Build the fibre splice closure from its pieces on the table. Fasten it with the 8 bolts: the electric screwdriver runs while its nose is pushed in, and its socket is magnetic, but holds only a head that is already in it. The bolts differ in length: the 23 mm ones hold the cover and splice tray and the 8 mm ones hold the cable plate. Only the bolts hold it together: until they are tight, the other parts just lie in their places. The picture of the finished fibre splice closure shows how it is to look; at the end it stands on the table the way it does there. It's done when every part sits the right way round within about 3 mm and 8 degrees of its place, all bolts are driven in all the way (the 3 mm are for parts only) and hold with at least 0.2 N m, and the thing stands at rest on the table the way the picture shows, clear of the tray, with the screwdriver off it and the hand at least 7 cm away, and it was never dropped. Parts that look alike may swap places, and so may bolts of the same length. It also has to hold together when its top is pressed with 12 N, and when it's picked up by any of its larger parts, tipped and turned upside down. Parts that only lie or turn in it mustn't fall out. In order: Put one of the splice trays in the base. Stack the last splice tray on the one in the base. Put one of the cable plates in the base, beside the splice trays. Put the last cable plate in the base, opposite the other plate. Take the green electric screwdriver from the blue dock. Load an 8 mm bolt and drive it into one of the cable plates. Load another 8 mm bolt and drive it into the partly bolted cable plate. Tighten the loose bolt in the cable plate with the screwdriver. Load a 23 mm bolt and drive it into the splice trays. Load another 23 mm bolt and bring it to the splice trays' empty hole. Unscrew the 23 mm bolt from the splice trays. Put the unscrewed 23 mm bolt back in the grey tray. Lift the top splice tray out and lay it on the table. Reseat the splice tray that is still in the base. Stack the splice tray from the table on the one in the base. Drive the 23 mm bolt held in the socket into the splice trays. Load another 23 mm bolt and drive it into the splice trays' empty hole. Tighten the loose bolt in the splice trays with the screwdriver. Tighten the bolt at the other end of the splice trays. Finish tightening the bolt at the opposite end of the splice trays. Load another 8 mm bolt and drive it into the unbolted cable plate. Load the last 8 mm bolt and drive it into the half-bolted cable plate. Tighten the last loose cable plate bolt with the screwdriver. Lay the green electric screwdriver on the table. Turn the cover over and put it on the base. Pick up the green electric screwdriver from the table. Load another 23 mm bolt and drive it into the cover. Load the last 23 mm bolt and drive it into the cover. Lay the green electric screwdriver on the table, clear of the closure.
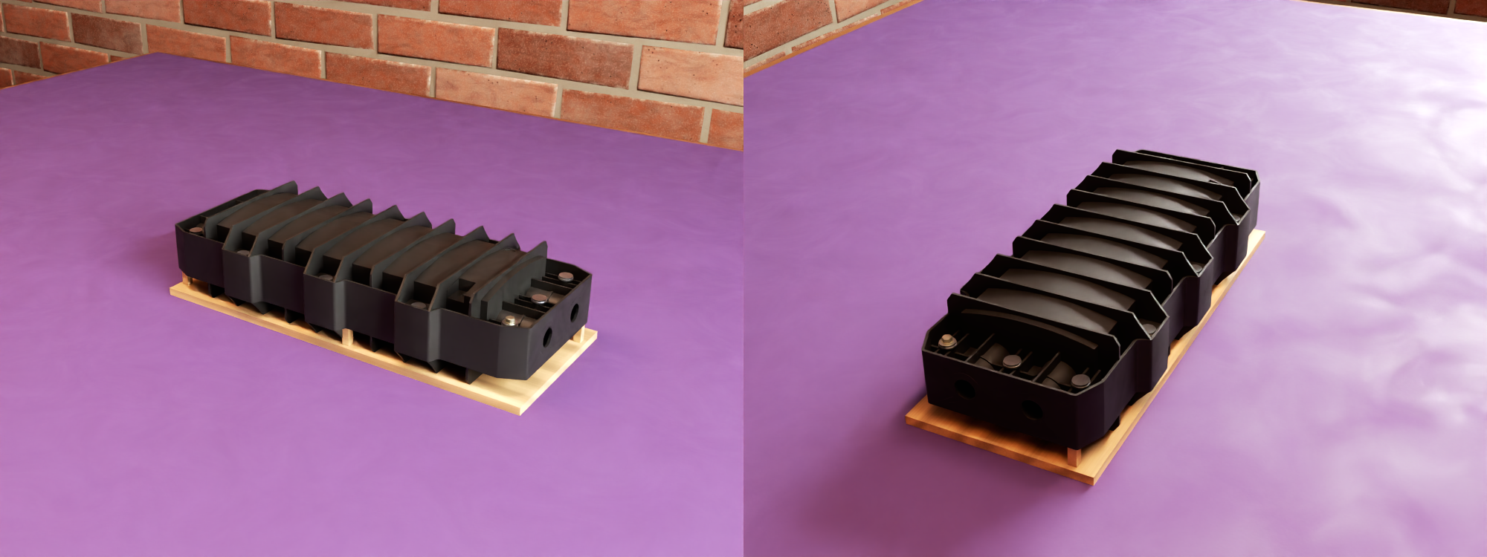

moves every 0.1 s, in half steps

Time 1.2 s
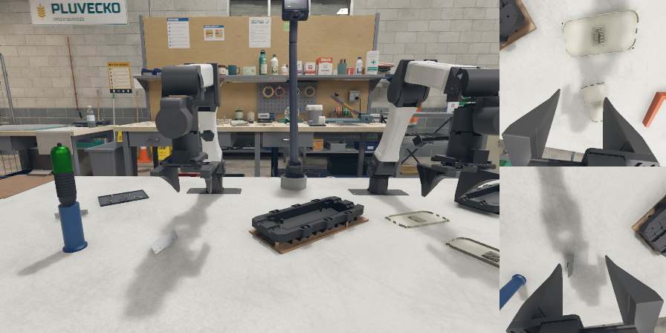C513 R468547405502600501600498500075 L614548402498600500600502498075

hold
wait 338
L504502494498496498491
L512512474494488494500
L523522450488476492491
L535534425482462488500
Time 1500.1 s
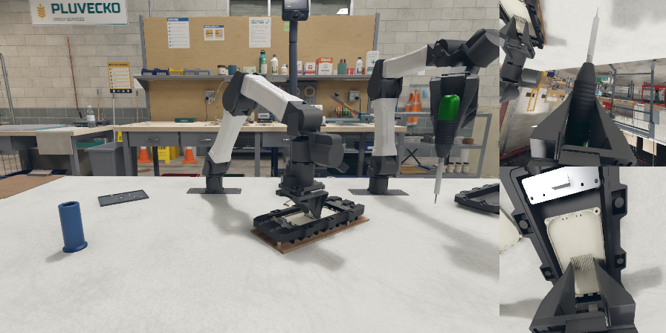C513 R545566417506600499562495422035 L608513397444560443573503432035

hold
hold
hold
hold
hold
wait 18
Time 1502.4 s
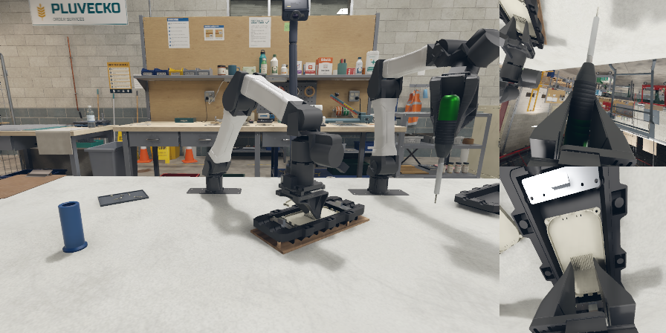C513 R545566417506600499562495422035 L608513397444560443573503432035

hold
R498516500
R500504498502500502500
R500496496500500500508
R502494496500500498500
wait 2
R502490498498500498500
R504478496496500496500
R504466494492500494500
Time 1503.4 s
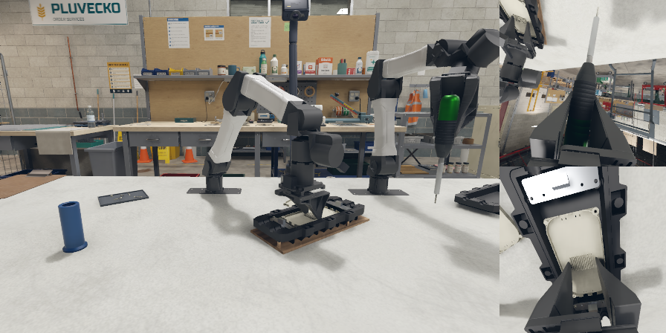C513 R545565417506600499562495422043 L608513397444560443573503432035

R504462494
R504458494492500492500
hold
hold
R504466496
hold
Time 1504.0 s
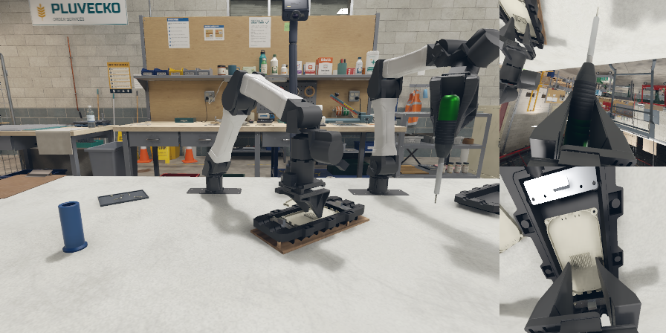C513 R545564417507600497562493422043 L608513397444560443573503432035

hold
hold
hold
hold
hold
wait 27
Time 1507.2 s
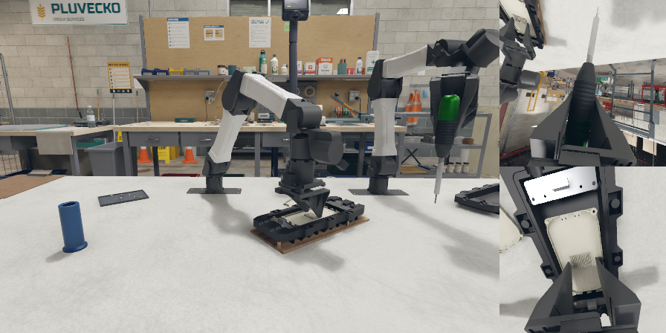C513 R545564417507600497562493422043 L608513397444560443573503432035

hold
hold
hold
hold
hold
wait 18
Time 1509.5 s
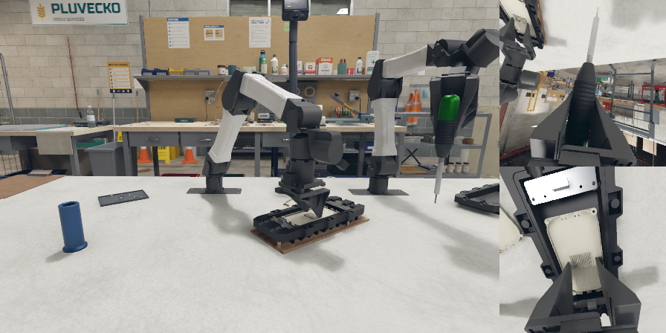C513 R545563417507600497562493422043 L608513397444560443573503432035

hold
hold
hold
hold
hold
hold
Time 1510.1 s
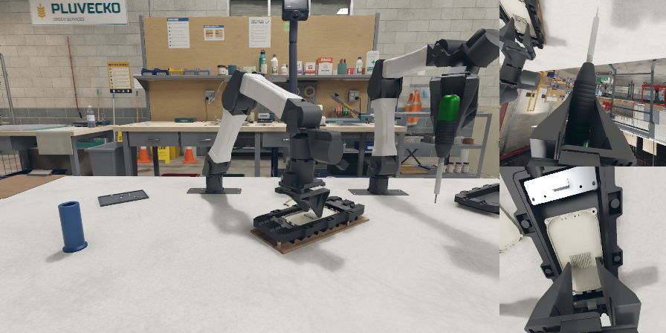C513 R545563417507600497562493422043 L608513397444560443573503432035

hold
hold
hold
hold
hold
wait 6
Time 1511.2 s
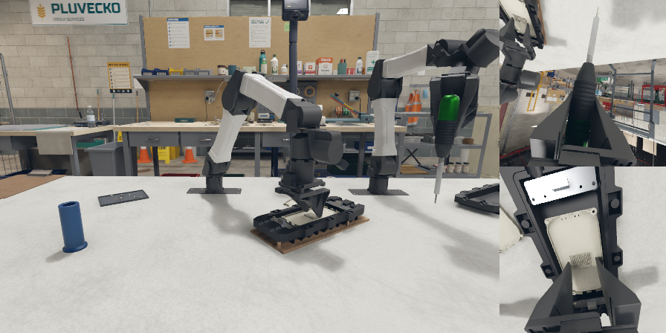C513 R545563417507600497562493422043 L608513397444560443573503432035

hold
hold
hold
hold
hold
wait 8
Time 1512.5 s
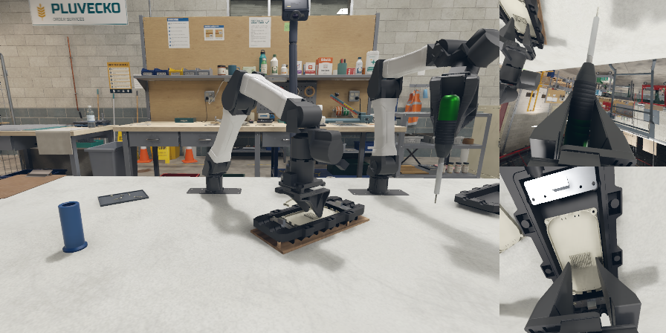C513 R545563417508600497562493422043 L608513397444560443573503432035

hold
hold
hold
hold
hold
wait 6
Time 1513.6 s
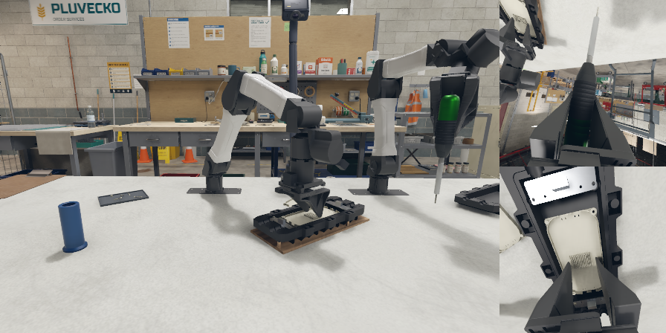C513 R545563417508600497562493422043 L608513397444560443573503432035

hold
hold
hold
hold
hold
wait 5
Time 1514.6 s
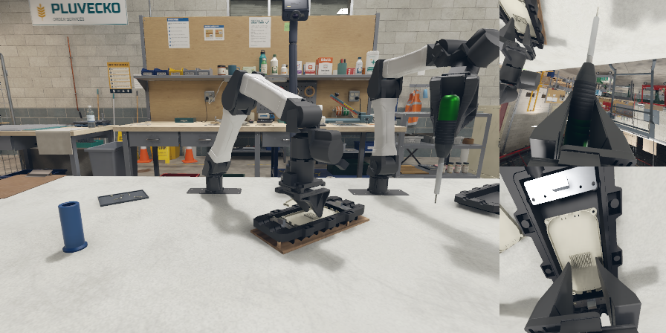C513 R545563417508600497562493422043 L608513397444560443573503432035

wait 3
R498468498496502498500
R494462500496504500500
R492450506498504502500
R492438514498502504504
R502426522498502502500
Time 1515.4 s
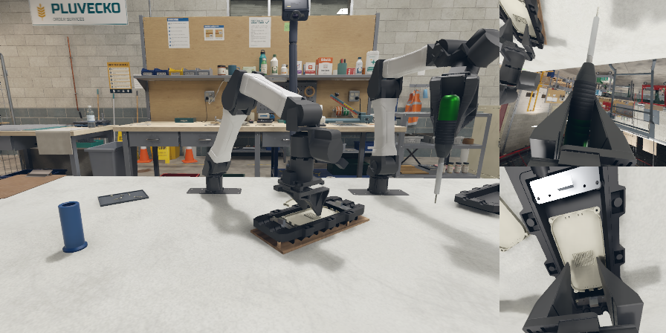C513 R544562418506600499562496422047 L608513397444560443573503432035

R511422536496500500500
R521432572500494498500
R528448605504490496500
R536462623502486492500
R534480633500484492503
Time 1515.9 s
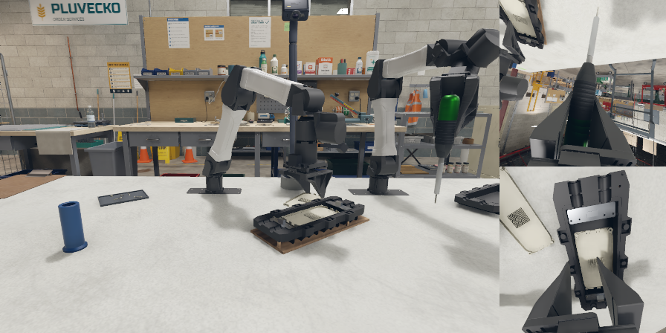C513 R549554431507600499568495426048 L608513397444560443573503432035

R528496631496482492500
R526506618490480490496
R522514610488480488500
R516522600488480488500
R510528586488482490500
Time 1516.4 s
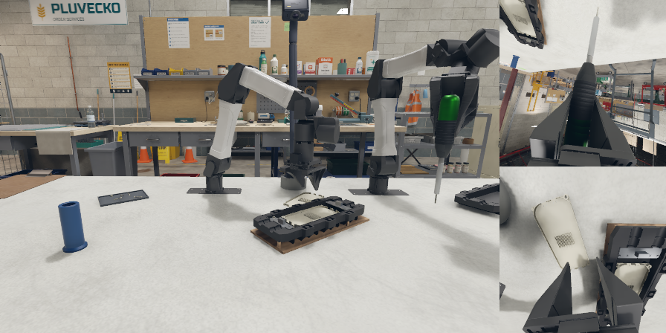C513 R551558456507600501579495439046 L608513397444560443573503432035

R507532568490484492500
R501534546494490496500
R498530524496496500500
R500520508
hold
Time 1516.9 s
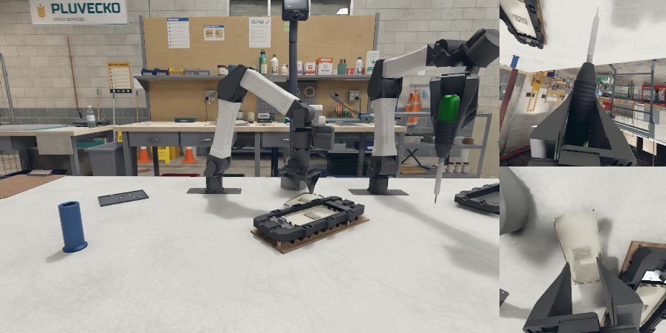C513 R550564465505600502583497444046 L608513397444560443573503432035

hold
hold
hold
hold
hold
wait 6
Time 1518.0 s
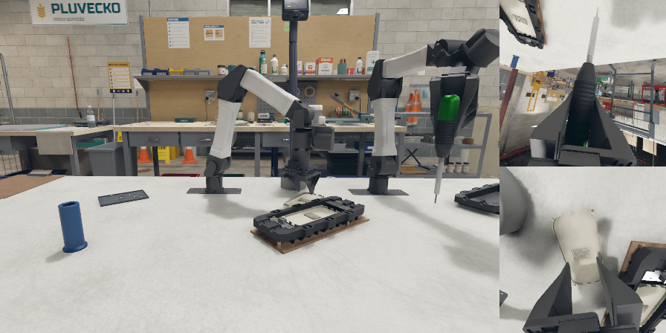C513 R550564465506600501583496444046 L608513397444560443573503432035

hold
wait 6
R502504498496500498500
R506514500498498498500
R510524504502496496500
R510536504502494496500
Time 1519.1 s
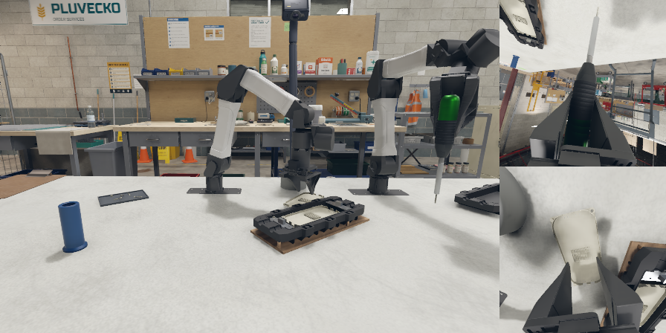C513 R550564465506600501583496444046 L608513397444560443573503432035

R506546506
R500552508
R496552508504494502500
R496542506502496502500
R496534504502498502500
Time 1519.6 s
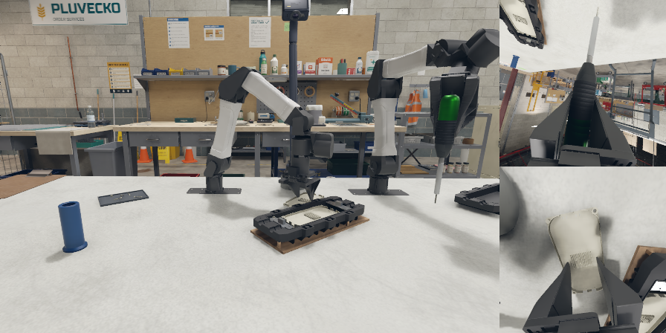C513 R550570465506600502583496445046 L608513397444560443573503432035

R496526504500500502500
hold
hold
R498518502
hold
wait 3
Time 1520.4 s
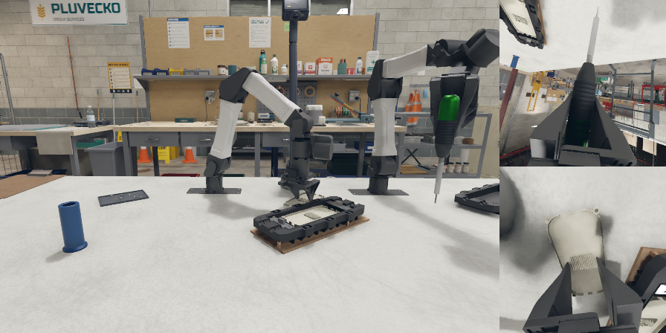C513 R550571466506600502583496445046 L608513397444560443573503432035

hold
hold
hold
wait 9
R498516502502500502497
hold
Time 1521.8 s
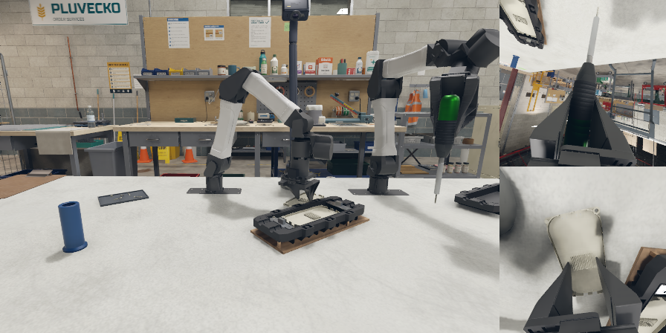C513 R550571466506600502583496445043 L608513397444560443573503432035

R498516502502498502497
R498516502500498502497
R498516502500498502497
R498516502500498502497
R498516502500500502497
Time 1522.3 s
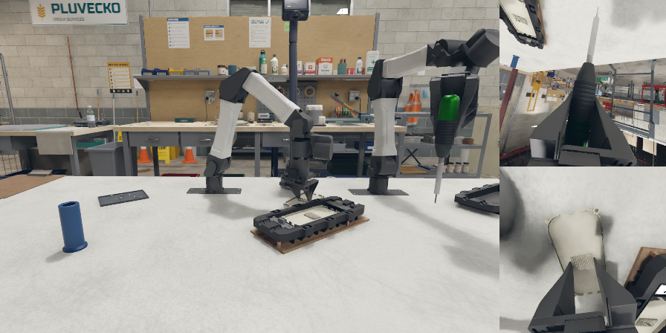C513 R550571466506600502583496445037 L608513397444560443573503432035

R498516502502500502497
R498516502502500502497
hold
R498516502500498502497
R498516502500498502497
R498516502500498502497
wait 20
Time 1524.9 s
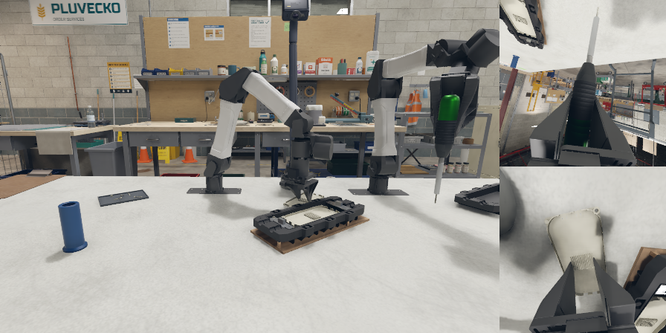C513 R550571466506600502583496445035 L608513397444560442573503432035

hold
hold
hold
hold
hold
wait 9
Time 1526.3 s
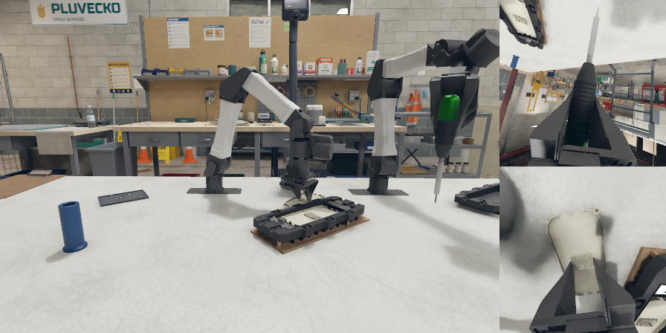C513 R550571466506600502583496445035 L608513397444560442573503432035

hold
hold
hold
hold
hold
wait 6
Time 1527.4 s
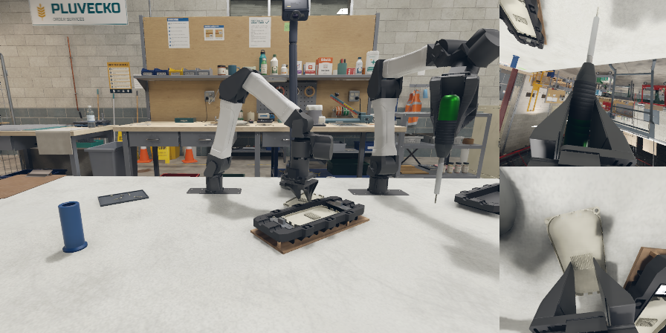C513 R550571466506600502583496445035 L608513397444560442573503432035

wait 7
R498514502
R496496496500500502500
R492472490498502502500
R486458492498500504500
R478444496498496506500
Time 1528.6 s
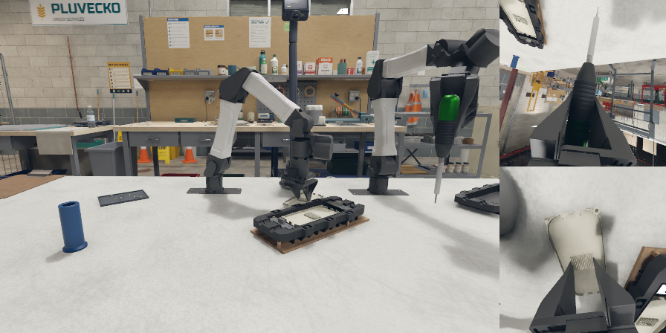C513 R549570465504600502583498444035 L608513397444560442573503432035

R472424491496494508500
R464406485496490508500
R454390473494486508500
R447382461494484510500
R443392449494486512500
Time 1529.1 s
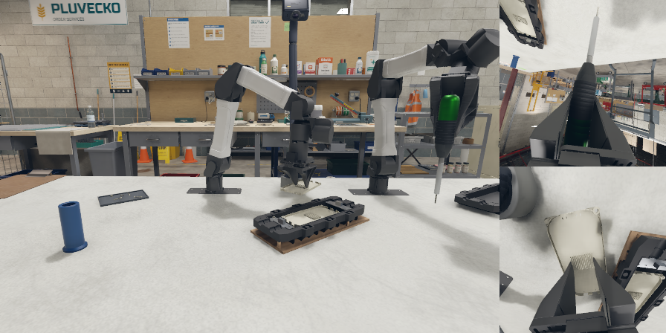C513 R545556462502600501585499448035 L608513397444560442573503432035

R445410437496490514500
R461434423496500510500
R484458408496510504500
R514488388498524496500
R540518371500534490500
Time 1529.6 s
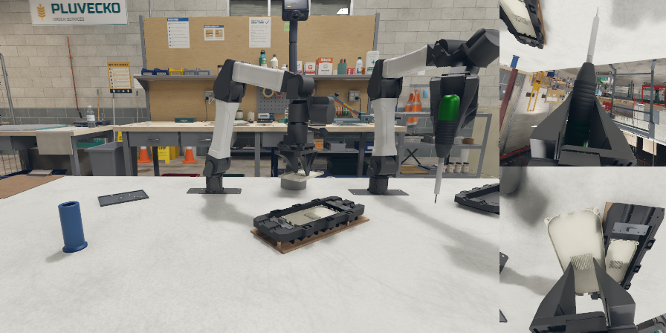C513 R543545445503600497582496442035 L608513397444560442573503432035

R545538361502540488500
R543548357502542486500
R537550361500540484500
R528550372500536484500
R520548394500528488500
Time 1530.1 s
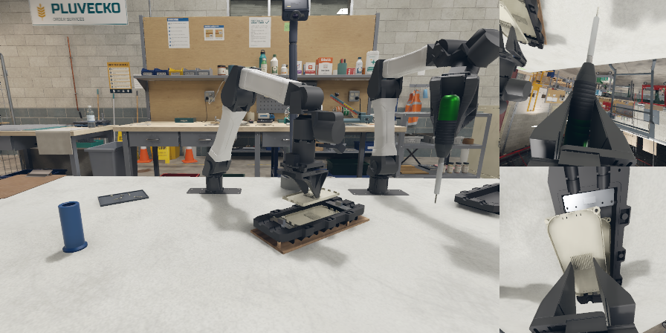C513 R545555422505600498567495426035 L608513397444560442573503432035

R515544420500522490500
R507542454502514494500
R500540484506508498500
R500532498
R500530504506504500500
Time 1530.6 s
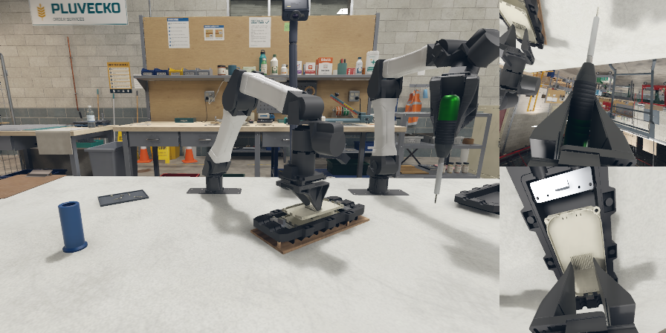C513 R545560416506600498562495422035 L608513397444560442573503432035

hold
hold
hold
hold
hold
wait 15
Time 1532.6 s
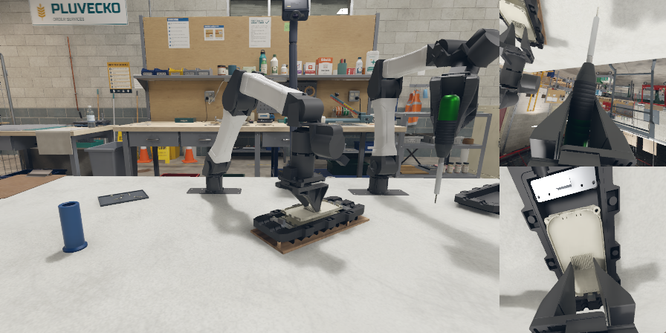C513 R544560416505600499562496422035 L608513397444560442573503432035

hold
R506510500502504496500
R514488500498502492500
R520476500494502488500
R524478502494500488500
R522492500
R516518502500502494500
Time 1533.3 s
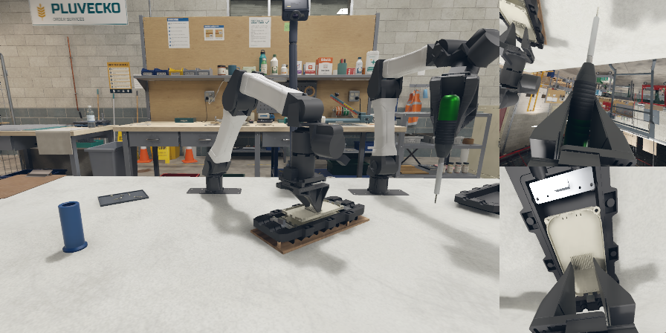C513 R545560416507600498563494422035 L608513397444560442573503432035

R510536506504502498500
R504536506504502500500
R504534506504502502500
hold
R504526504
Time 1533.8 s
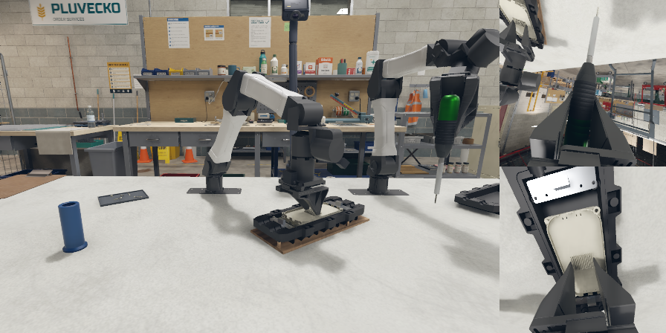C513 R545563417506600499563495422035 L608513397444560442573503432035

hold
hold
hold
hold
hold
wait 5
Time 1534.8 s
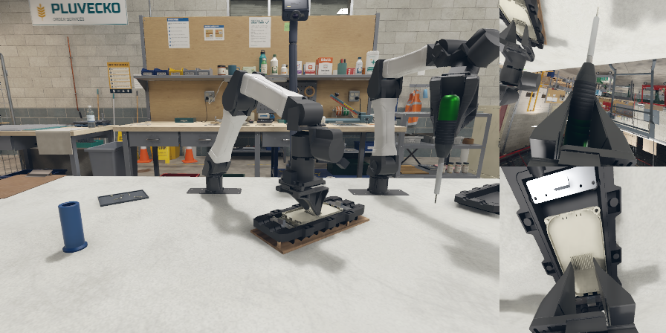C513 R545563417506600499563495422035 L608513397444560442573503432035

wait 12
R502518508504500500500
R496500518508496500500
R494488520510494500500
R498488510504496498500
R500488500500498498500
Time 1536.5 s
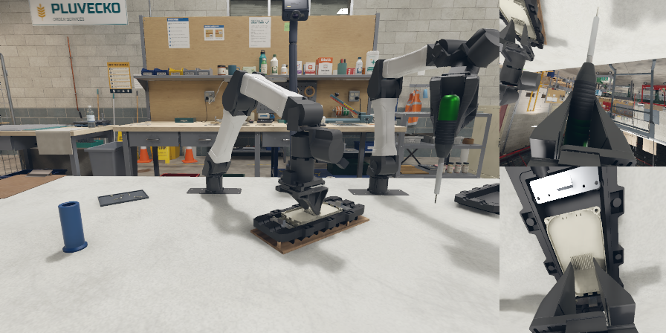C513 R545562418506600500563496422035 L608513397444560442573503432035

R504490496498500498500
hold
hold
hold
hold
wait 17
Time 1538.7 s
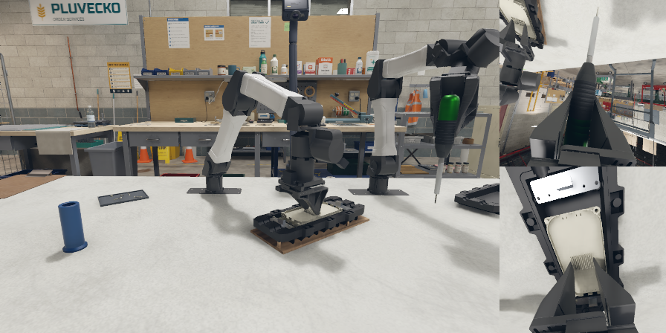C513 R545562417506600500563496422035 L608513397444560442573503432035

hold
R504490496
R508490490494500496500
R512488484492500492500
R510488488494500494500
R506490494496500496500
R504490498498500498500
hold
R502490498
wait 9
